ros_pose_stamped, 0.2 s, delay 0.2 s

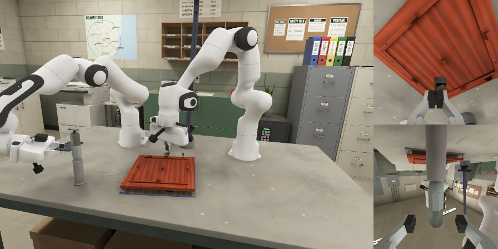R 600 -404 163, -49 85 -17, -87 -50 0, 62. L 418 1 145, 0 0 -100, -43 -90 0, 2. Camera 1290 263 494, -95 -20 -25, -21 98 3
right_pose: {position: {x: 0.5999, y: -0.4039, z: 0.1625}, orientation: {x: -0.664, y: 0.382, z: 0.557, w: 0.321}}
right_gripper: {position: 0.0618}
left_pose: {position: {x: 0.4178, y: 0.0008, z: 0.1446}, orientation: {x: 0.975, y: -0.221, z: 0.000, w: 0.002}}
left_gripper: {position: 0.0024}

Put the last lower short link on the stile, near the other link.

right_pose: {position: {x: 0.6000, y: -0.4037, z: 0.1625}, orientation: {x: -0.664, y: 0.382, z: 0.557, w: 0.322}}
left_pose: {position: {x: 0.3589, y: -0.0798, z: 0.1268}, orientation: {x: 0.885, y: -0.466, z: 0.001, w: 0.004}}
left_gripper: {position: 0.0001}
